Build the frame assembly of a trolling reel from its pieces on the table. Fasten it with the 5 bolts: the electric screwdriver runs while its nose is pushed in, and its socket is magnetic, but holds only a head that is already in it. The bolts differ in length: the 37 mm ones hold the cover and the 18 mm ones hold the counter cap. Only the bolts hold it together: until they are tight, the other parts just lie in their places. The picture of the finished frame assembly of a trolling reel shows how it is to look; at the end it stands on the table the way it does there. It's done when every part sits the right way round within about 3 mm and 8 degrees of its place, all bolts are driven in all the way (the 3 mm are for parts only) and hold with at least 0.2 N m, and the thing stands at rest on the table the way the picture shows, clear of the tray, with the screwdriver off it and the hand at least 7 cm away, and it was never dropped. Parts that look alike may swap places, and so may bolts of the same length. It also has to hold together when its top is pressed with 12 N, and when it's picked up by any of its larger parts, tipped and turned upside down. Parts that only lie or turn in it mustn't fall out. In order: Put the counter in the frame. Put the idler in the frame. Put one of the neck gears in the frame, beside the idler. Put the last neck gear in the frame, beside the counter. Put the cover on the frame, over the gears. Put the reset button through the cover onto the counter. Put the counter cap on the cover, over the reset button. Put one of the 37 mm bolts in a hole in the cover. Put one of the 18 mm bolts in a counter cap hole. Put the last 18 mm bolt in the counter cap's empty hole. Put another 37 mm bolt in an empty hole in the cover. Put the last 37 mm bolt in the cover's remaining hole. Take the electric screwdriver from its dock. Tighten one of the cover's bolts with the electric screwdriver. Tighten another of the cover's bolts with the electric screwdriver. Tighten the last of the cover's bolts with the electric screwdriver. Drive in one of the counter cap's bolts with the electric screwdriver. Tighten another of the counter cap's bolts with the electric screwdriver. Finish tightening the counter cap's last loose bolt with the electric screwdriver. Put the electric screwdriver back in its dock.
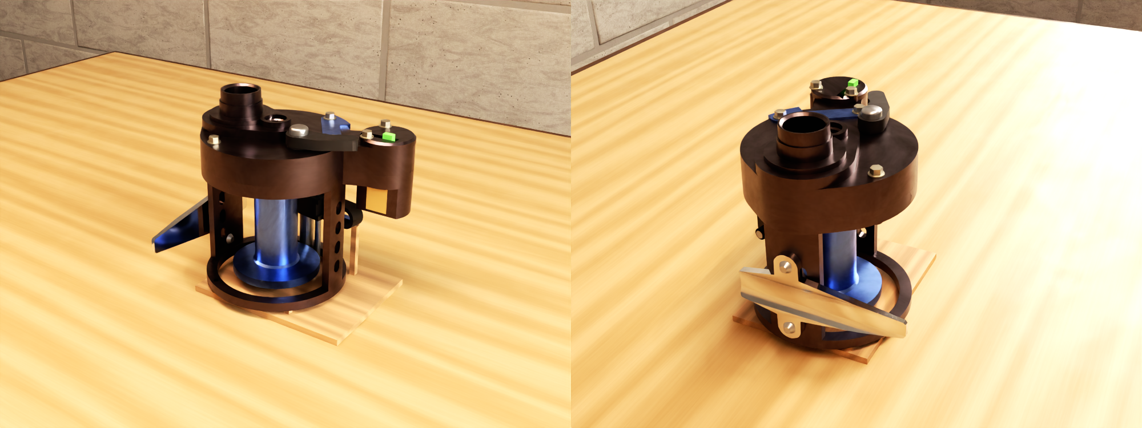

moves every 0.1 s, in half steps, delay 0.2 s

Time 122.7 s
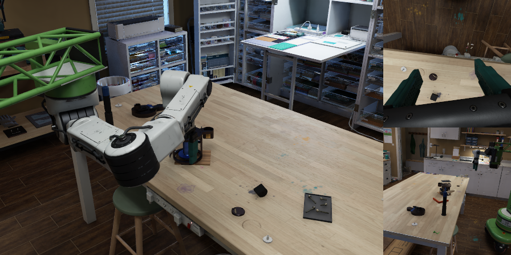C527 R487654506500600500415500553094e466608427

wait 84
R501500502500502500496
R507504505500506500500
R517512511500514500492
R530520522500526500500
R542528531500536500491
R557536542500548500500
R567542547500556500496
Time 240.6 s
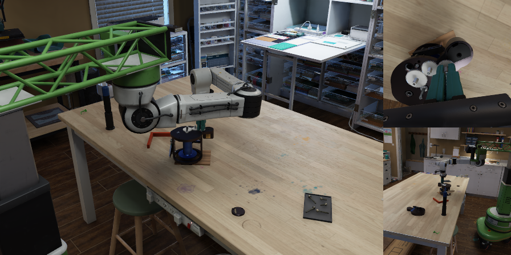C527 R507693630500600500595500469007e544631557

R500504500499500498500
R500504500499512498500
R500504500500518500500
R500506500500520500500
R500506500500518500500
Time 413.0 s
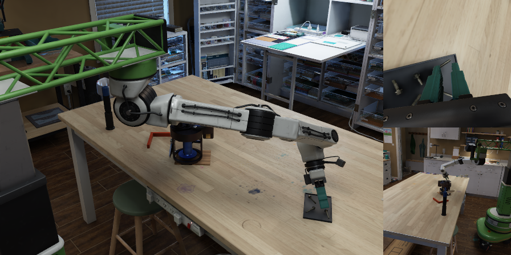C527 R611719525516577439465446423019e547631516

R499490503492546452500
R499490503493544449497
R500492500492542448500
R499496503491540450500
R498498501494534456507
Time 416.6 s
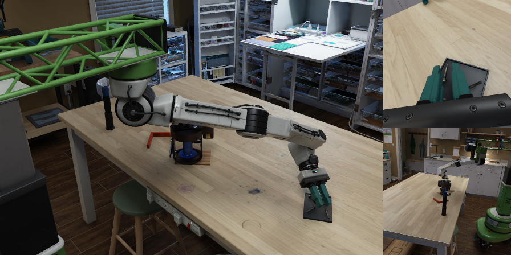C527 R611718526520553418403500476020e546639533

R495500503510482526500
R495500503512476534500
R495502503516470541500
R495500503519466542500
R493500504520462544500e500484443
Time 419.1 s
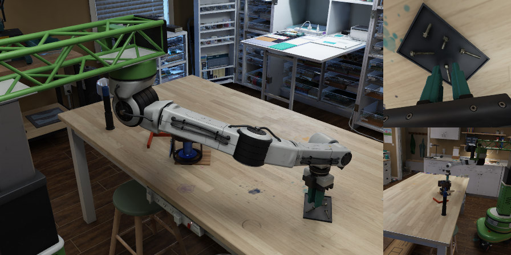C527 R604720531500600500552500414020e539636488

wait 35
R498502501500500500503
R498508501
R498516501
R498524501500500500496
R497524499
R499514498
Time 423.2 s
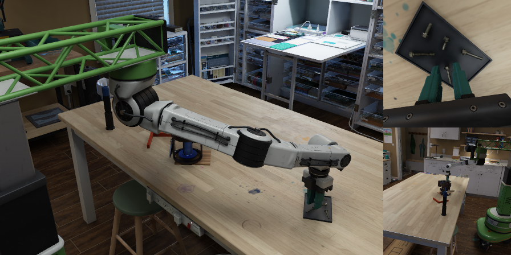C527 R604722532500600500551500414023e538637488

R500504500500500500506
hold
R500498500
hold
hold
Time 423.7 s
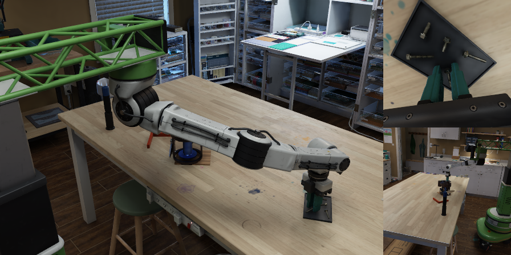C527 R604725532500600500551500414019e538639489

hold
R500500500500500500503
hold
R500500500500500500496
hold
hold
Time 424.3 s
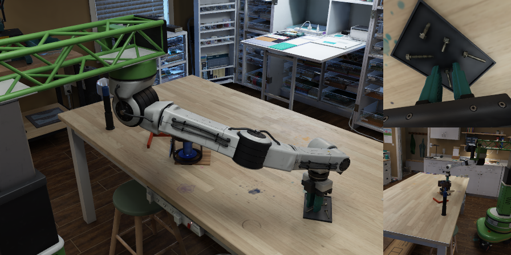C527 R604725531500600500551500414022e538638489

R500500500500500500506
R500502500
R500504500
R499506498
hold
R500504500
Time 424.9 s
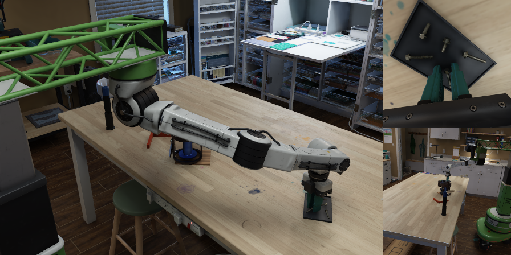C527 R604725531500600500551500414018e538639489

hold
R500500500
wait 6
R500500500500500500496
hold
R500498500
hold
R500498500500500500496
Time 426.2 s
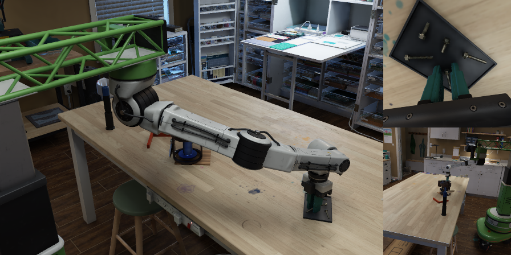C527 R604726531500600500551500414015e538639489

hold
R500500500500500500497
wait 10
R498496501
R498492501
R500486500500494500500
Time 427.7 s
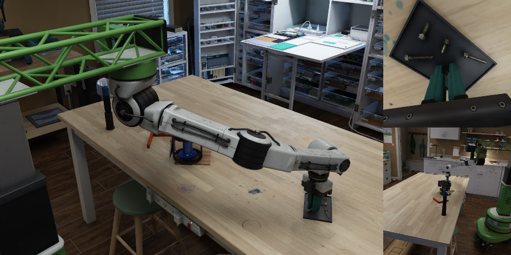C527 R604726531500600500551500414011e538639489

R500482500500486500500
R500484500500470500500
R499490498500454500500
R498496501500442500500
R498498501500436500500
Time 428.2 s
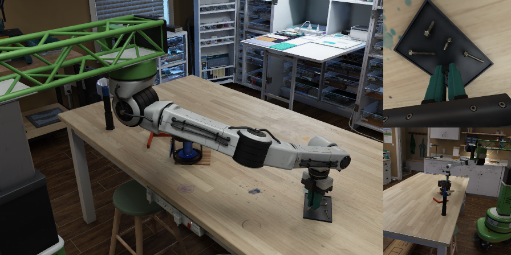C527 R604722531500600500560500420011e538637488

R499498503500434500500
R500500500500434500500
R500500500500434500500
R500500500500434500500
R498498501500434500500
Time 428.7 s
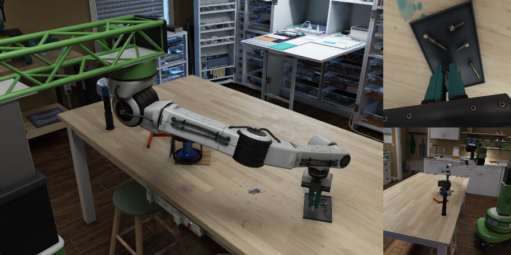C527 R604722532500600500594500465011e538637488

R498498501500434500500
R500500500500436500500
R501502502500438500500
R499506503500448500500
R499510503500462500500
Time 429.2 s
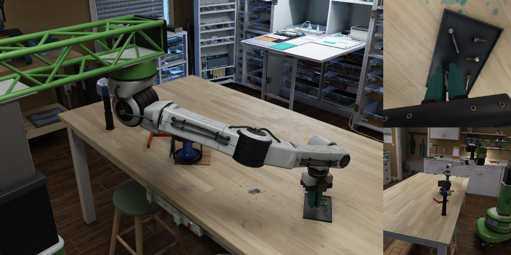C527 R603722532500600500597500523011e538636488

R500514500500478500500
R500514500
R499510498
hold
hold
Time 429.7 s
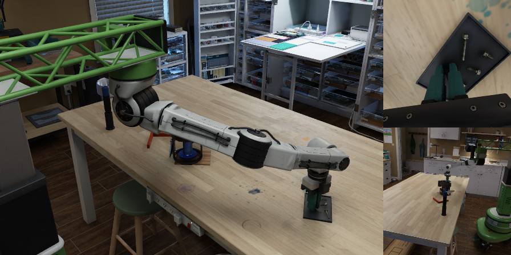C527 R604725532500600500586500551011e538638489

hold
hold
hold
R500500500500498500507
hold
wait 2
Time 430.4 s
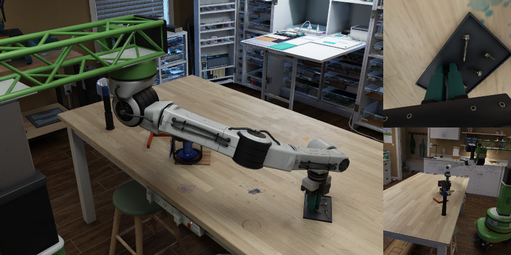C527 R603725532500600500586500551011e538638489

hold
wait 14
R500498500500502500500
R500498500497506499500
R500498500496514497500
R500498500495524496500
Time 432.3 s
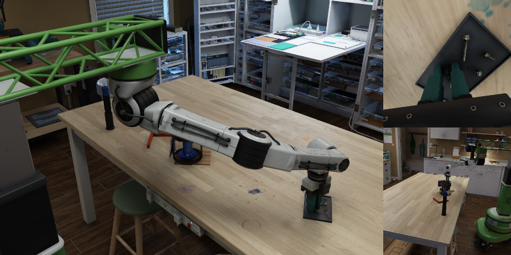C527 R603725532500600500586500551018e538638489

R501498497492534493500
R504496498490546490500
R502494499488554486500
R501492497489560483500
R499492498488562482500
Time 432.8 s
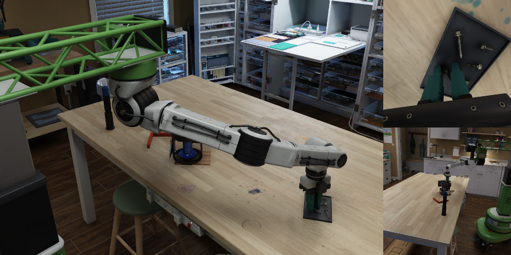C527 R604725532504600493596498528018e539636490

R502492499488564479500
R502494499489564476500
R501494497493562474500e507494512
R499492498493562472500
R499492498493562472500
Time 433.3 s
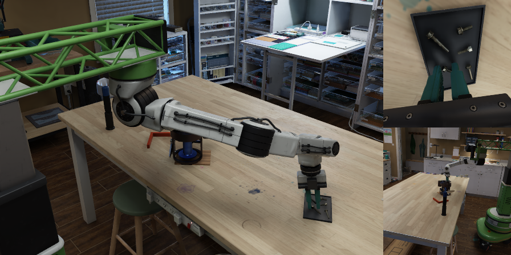C527 R604723531514597478595481474018e541631493

R499492498494560469500
R500492500496558468500
R500490500497558465500
R501492497498558463500
R501492497499556462504
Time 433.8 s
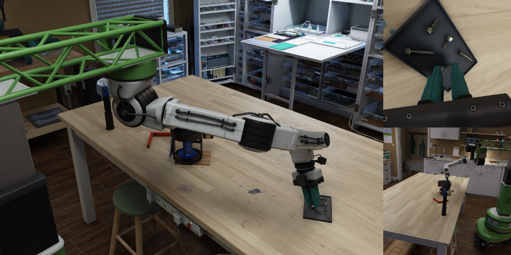C527 R604722531523590463560457433018e543630497

R501492497500556459500
R500490500502554458500
R501490502503552455500e502514517
R502490499504550454500
R499492498503548452500
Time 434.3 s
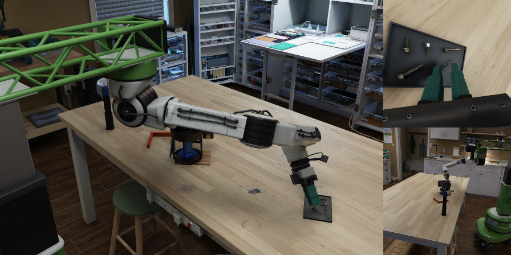C527 R604719530531580449503446416020e545630502

R499490498505546451500
R500492500507546450500
R500492500508544448500
R500494500506540449503
R500494500507536450500e502512524
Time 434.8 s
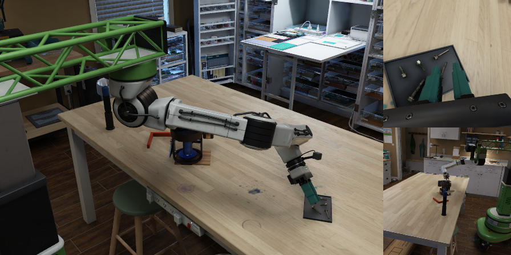C527 R605717530538568437446461425022e545634506

R499496498506530458500e504502528
R498500501506524465500
R500504500504518475503
R498508501503510485496
R500504500501504493500
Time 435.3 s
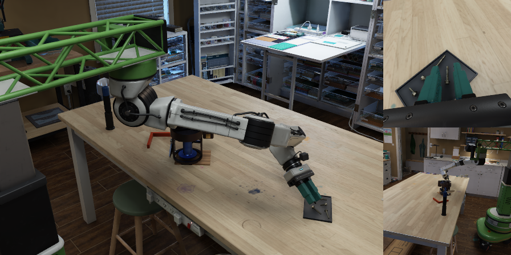C527 R605716530543555429417494445025e545637512

R500502500
R500500500500500500497
hold
hold
hold
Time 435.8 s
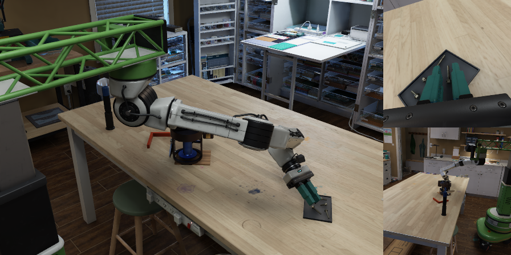C527 R604717530544553427414500449020e545639514

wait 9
R500504500500502500500
R500512500500504500500
R501520502500504500500
R501522502500504500500
R500514500
hold
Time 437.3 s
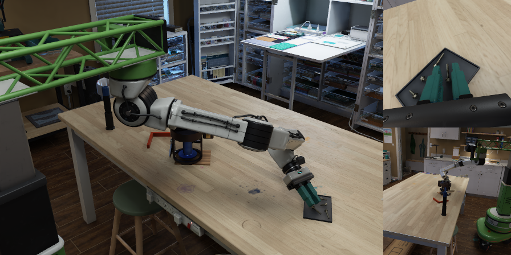C527 R605720530542553426413500450020e545641515

hold
R500500500
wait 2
R500500500
R502502499
R502504499
R500504500
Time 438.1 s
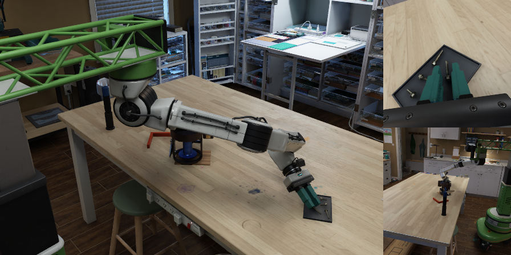C527 R605722530541553426413500451020e545642516

R500504500
R501504502
hold
R500500500
R499500498
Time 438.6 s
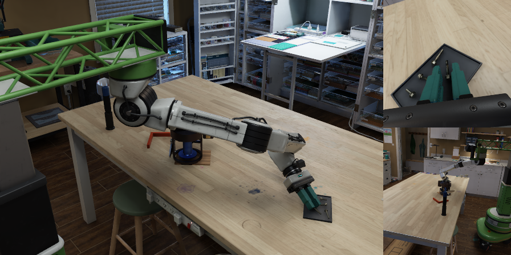C527 R605723530542553426413500451020e545643517

hold
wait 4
R500500500500500500480
hold
hold
hold
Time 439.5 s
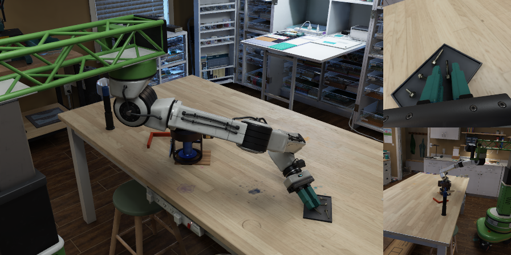C527 R605723530541553426413500451020e545643517

hold
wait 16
R500498500
R500492500
R498486501501500502500
R492478507499496507500
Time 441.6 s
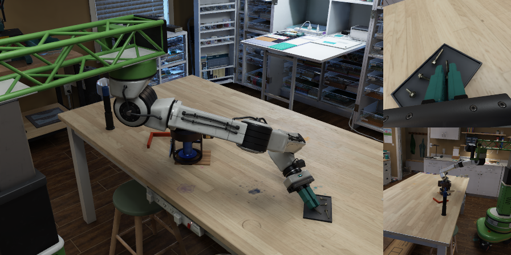C527 R605723530542553426413500451011e545643517

R484470516498492513500
R473462526495486521500
R465456535494480531500
R453454544493474541500
R443454550492468548500
